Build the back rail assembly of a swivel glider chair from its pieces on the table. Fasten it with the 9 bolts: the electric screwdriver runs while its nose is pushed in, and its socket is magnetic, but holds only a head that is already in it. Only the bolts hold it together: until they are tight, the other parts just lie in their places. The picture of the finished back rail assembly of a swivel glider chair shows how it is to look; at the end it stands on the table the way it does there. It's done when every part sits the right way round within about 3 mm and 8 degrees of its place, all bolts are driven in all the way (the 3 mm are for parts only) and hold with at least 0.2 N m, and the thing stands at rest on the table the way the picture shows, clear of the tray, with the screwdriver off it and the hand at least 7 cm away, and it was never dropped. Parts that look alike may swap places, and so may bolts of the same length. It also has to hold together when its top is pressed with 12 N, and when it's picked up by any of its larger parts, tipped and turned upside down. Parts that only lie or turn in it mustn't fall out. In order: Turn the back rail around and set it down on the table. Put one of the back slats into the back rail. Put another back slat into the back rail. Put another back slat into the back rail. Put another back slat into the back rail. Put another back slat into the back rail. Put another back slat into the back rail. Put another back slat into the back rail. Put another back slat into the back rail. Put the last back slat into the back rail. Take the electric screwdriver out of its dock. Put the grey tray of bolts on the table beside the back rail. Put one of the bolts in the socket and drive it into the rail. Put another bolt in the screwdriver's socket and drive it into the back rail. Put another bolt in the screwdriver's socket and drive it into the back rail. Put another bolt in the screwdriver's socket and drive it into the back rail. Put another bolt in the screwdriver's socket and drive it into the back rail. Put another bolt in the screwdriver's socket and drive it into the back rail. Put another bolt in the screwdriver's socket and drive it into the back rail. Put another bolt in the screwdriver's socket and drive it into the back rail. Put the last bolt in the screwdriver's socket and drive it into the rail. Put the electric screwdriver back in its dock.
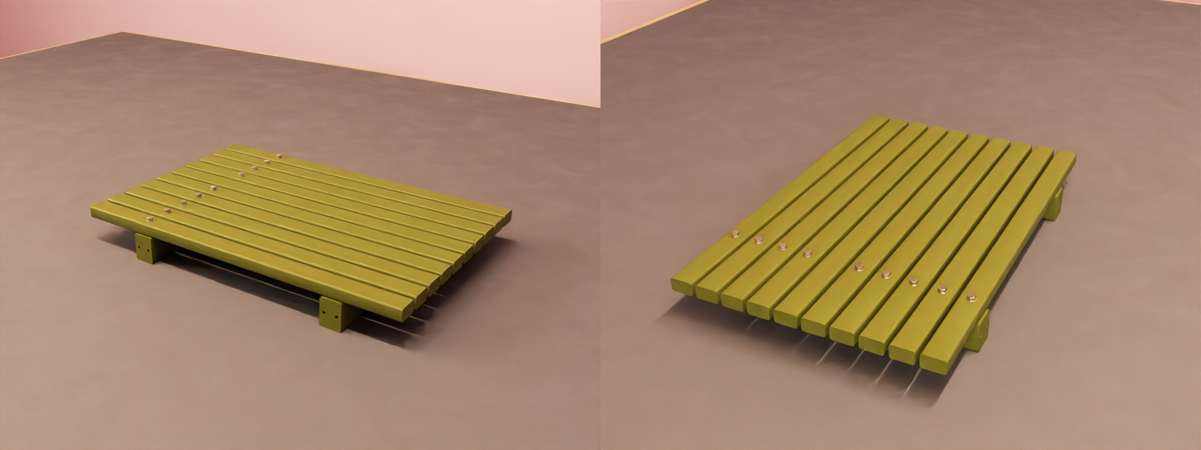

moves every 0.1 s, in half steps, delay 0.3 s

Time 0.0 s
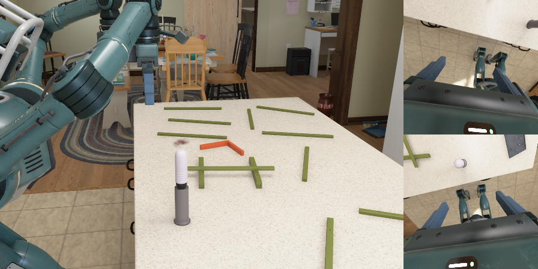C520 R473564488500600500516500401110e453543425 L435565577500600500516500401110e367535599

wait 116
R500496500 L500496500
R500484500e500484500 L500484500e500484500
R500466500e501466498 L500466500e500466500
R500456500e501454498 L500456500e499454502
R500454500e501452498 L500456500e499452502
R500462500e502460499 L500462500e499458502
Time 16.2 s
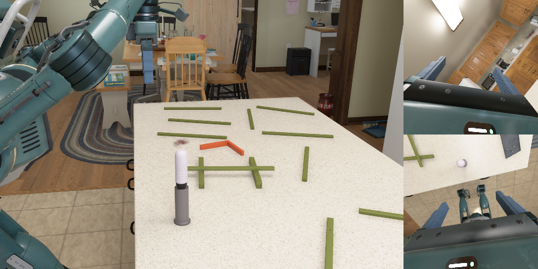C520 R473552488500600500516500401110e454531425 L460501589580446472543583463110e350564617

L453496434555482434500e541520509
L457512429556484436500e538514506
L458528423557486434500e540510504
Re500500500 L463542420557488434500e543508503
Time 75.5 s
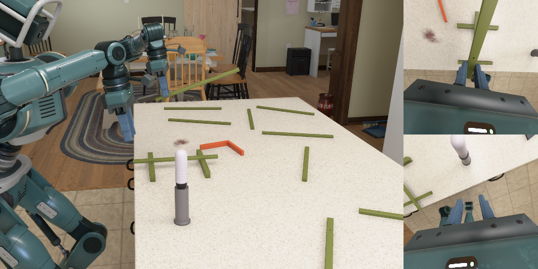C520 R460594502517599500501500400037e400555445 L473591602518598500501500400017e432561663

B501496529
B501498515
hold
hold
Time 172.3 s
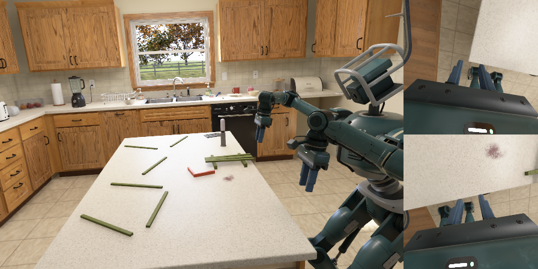C515 R565603581483599499492500600036e619561643 L576603449483598498492500600036e632577400

B500537501
B500535501
B500534500
B500534500
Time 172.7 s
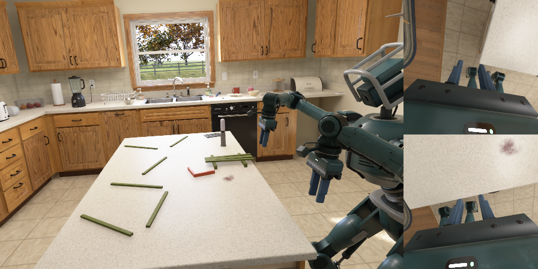C515 R567603564483599499492500600036e621561626 L577603432483598498492500600036e634577383

B500533500
B500531500
B500529500
B500528500
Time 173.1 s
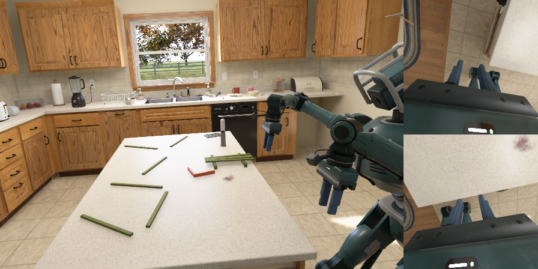C515 R568603549483599499492500600036e622561611 L579604417483598498492500600036e635577367

B500527500
B500525500
B500523500
B500522500
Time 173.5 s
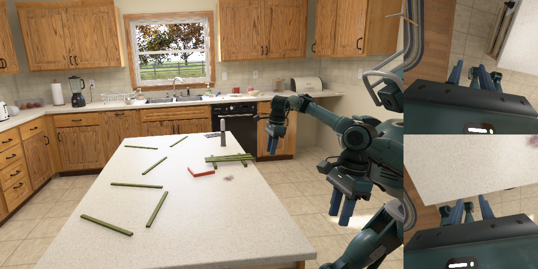C515 R569603536483599498492500600036e623561597 L580603404483598498492500600036e636577354

B500520500
B500518500
B500516500
B500514500
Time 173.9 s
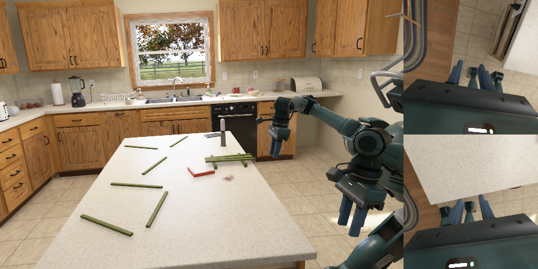C515 R570603526483599499492500600036e624561587 L580604394483598498492500600036e637577344

B500512500
B500510500
B500509500
B500506500
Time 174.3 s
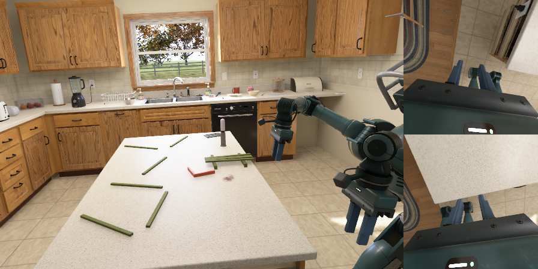C515 R570603519483599499492500600036e625561579 L581604387483598498492500600036e638577336

B500504500
hold
B500501499
B500503495
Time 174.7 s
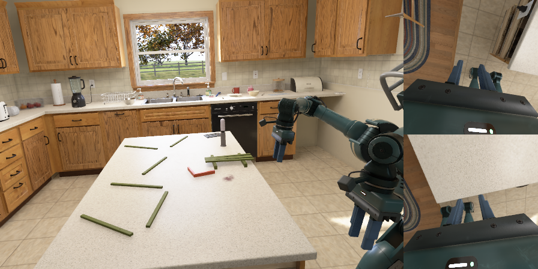C515 R571603516483599499492500600036e625561576 L581604383483598499492500600036e638577333

B500506490
B500508486
B500511482
B501513478
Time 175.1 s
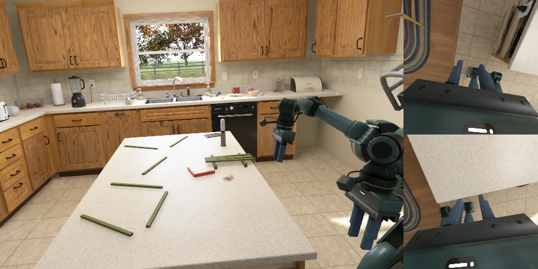C515 R571604516483599499493500600036e626561575 L581603384483598499493500600036e637577332

B501516473
B501518469
B500520466
B500523461
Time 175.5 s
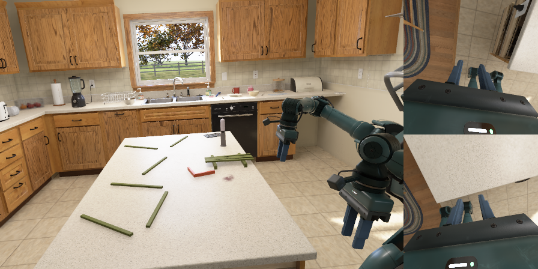C515 R575603517483599500499500600036e632561573 L576603385483598500499500600036e631577330

B501525458
B501526455
B501528452
B502530448
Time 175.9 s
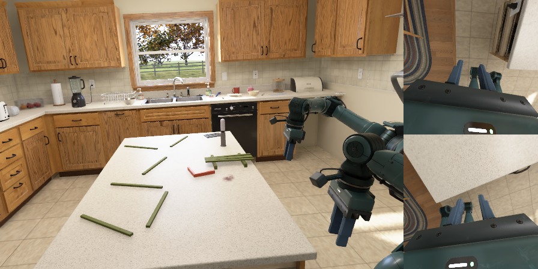C515 R583603520483599502511500599036e645561569 L569603387483598502511500599036e618577327

B502532446
B502533443
B502535440
B502536438
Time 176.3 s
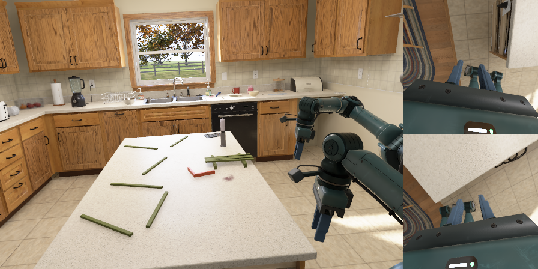C515 R593603521483599504526500597036e662561561 L560603393483598504526500597036e599577326

B502536438
B502537437
B502538434
B502538434
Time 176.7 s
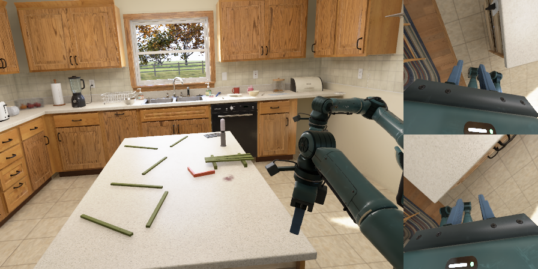C515 R606603521484599507543500590036e681561547 L550604401484598507543500590036e576577328

B502539434
B503539433
B503539434
B502539433
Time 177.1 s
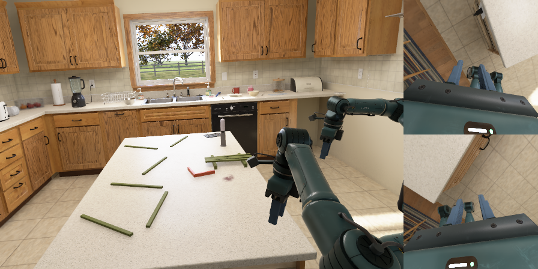C515 R621603518486599510560500580036e699561529 L541603412486598510561500580036e552577335

B502539433
B502537436
B502538436
B502536438
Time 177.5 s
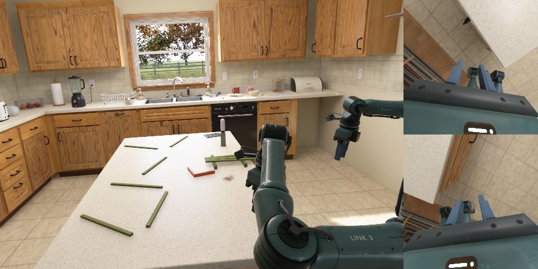C515 R634603512489599513576500565036e713561506 L534604425489599513576500565036e529577347

B502536439
B502534442
B502533444
B502531446
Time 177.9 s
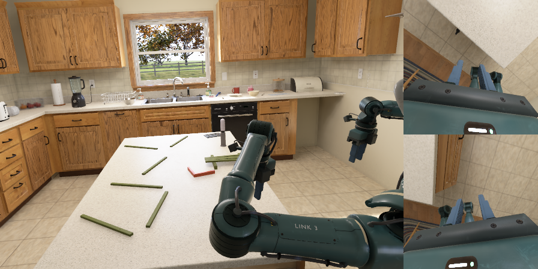C515 R645603504491599515587500549036e721561483 L530603438491598515587500549036e509577363

B501530448
B501528452
B501526456
B501524459
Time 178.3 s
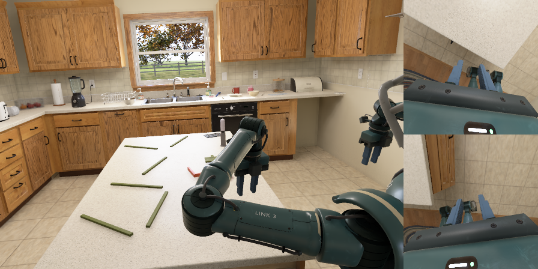C515 R653603495494599516594500534036e725561461 L528604450494598516594500534036e495577380

B501521463
B501519466
B500518470
B500515474
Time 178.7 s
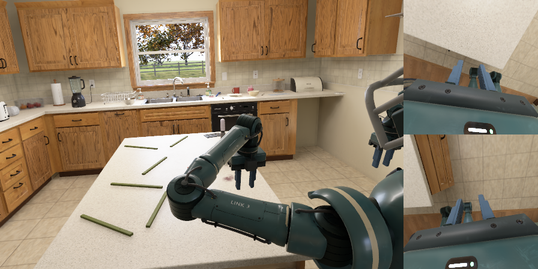C515 R658603487496599517598500521036e725561443 L529604459496598517598500521036e486577395

B500513479
B500510483
B500507487
B500505491
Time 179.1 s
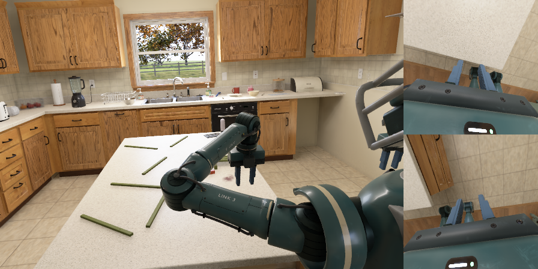C515 R662603482498599517599500512036e724561431 L530604465498598517599500512036e482577406

hold
hold
hold
hold
